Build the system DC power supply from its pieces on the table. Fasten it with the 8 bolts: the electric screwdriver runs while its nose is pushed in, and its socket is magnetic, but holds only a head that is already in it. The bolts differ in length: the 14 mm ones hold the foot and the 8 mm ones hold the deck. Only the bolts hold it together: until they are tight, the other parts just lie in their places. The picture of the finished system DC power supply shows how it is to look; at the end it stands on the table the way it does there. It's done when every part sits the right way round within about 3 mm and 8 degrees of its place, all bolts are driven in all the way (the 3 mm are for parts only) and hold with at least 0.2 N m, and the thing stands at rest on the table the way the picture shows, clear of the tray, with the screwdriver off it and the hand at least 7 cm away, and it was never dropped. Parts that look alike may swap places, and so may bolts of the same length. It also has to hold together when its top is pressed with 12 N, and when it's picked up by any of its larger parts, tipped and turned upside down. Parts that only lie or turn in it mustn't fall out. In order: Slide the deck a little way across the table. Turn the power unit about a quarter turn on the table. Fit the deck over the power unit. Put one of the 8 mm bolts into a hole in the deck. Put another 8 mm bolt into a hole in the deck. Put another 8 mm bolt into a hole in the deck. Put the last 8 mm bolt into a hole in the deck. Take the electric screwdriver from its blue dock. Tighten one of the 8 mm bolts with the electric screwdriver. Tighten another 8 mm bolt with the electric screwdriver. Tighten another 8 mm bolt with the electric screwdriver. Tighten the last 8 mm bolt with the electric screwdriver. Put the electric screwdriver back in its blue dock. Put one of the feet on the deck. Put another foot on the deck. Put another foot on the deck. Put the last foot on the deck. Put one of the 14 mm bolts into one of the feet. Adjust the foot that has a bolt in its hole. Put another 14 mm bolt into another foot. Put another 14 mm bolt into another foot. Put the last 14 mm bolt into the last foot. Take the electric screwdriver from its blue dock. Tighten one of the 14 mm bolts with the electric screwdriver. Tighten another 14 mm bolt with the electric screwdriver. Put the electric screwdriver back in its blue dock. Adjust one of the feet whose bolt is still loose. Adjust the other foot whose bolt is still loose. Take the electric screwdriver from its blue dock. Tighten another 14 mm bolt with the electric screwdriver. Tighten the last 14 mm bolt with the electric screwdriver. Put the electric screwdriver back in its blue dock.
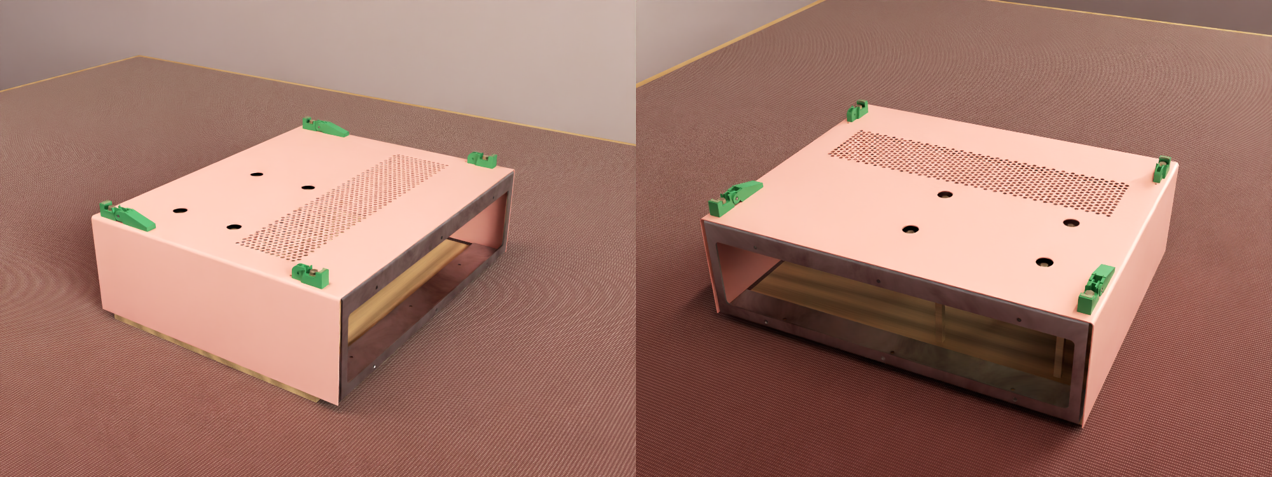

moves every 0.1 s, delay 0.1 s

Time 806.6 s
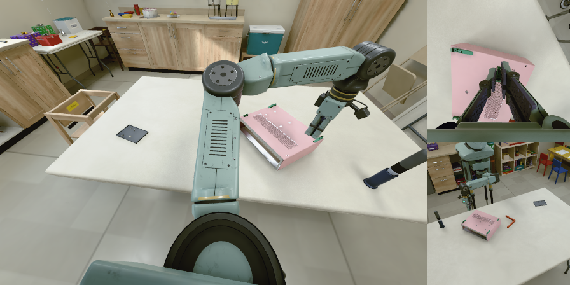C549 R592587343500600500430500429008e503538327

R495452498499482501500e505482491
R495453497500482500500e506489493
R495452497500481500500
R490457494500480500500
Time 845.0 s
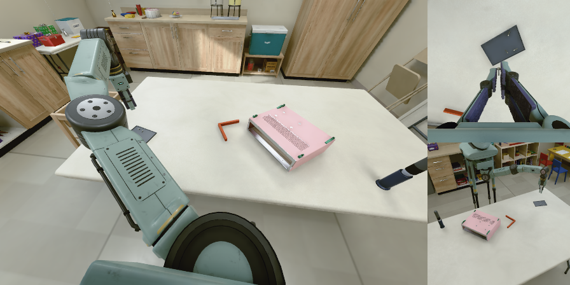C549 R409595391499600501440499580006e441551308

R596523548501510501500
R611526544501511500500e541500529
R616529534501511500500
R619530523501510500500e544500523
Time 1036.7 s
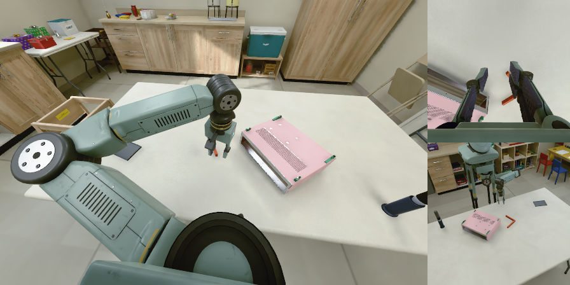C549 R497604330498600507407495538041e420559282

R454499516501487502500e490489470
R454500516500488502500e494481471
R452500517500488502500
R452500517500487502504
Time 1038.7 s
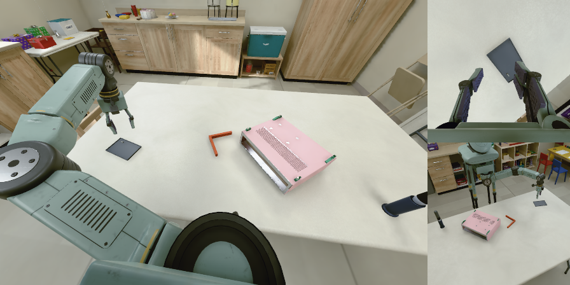C549 R394605364488599492418486445059e420557283

R466531511500486502500
R474539510499487502500
R481538508499489502500
R485534507499491501500
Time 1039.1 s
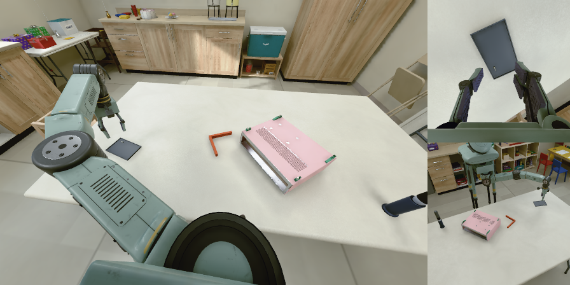C549 R380619368489599488431484429059e426566295

R490525506500494501500
R496517505500496501500
R499508504
hold
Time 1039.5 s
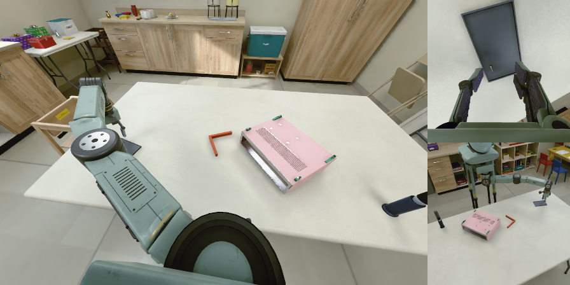C549 R376628369490598486438483424059e430570302

hold
hold
hold
hold
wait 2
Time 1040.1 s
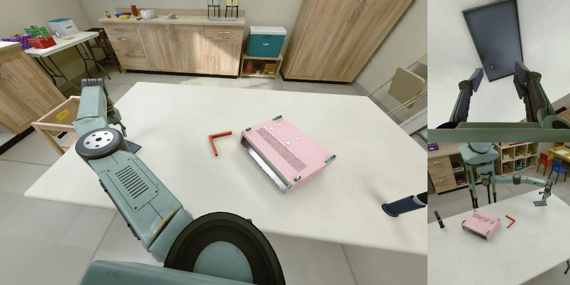C549 R376628370489598486438483424059e430570302

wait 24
R500501499
R499504497
R498508494
R497510493
R497511494
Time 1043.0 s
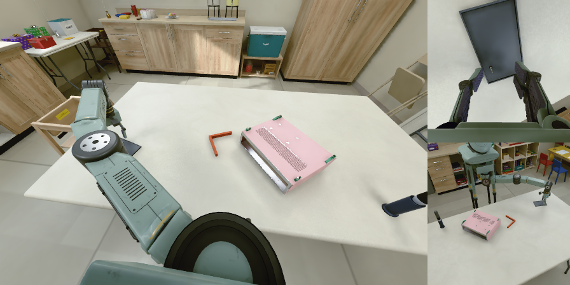C549 R375631368489598486438482424059e428571298

R498509497
R499507499
R499504498
R498501496
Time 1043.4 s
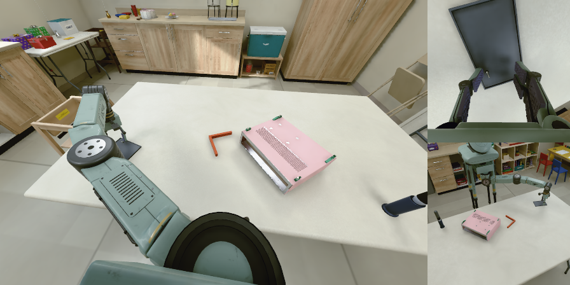C549 R375634367489598486438483424059e427573297

R497501496
R497501496
R498500496
R498499497
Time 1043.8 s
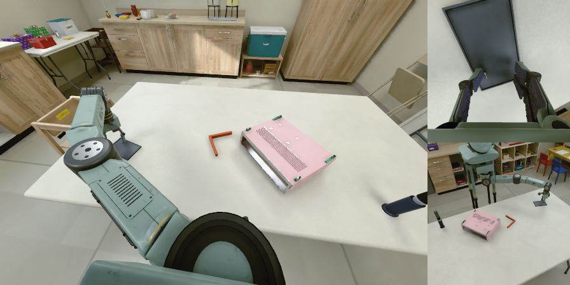C549 R374635365489598486438483424059e425573295

R498499498
hold
R502498502
R504495505
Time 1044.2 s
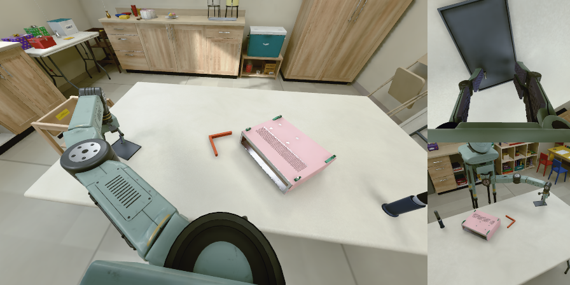C549 R373634364489598486438483424059e425573295

R505489506
R505485506
R504486504
R503491502
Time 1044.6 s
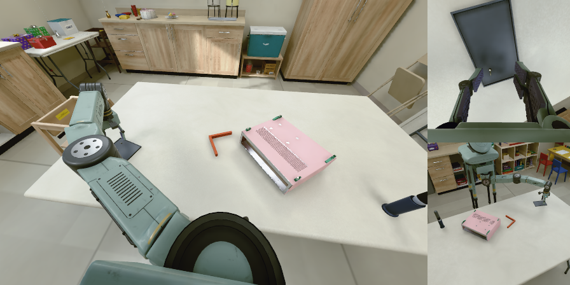C549 R375629367489598486438483424059e427570297

R502496501
hold
hold
hold
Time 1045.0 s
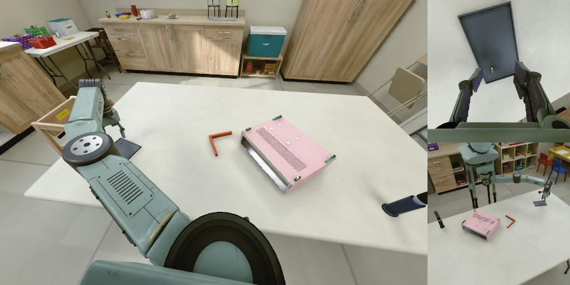C549 R376628367489598486438483424059e427569297

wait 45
R501498501501499500500
R504494504504495497500
R508488508508490494503
R513481511512485491503
R517474513516482488496
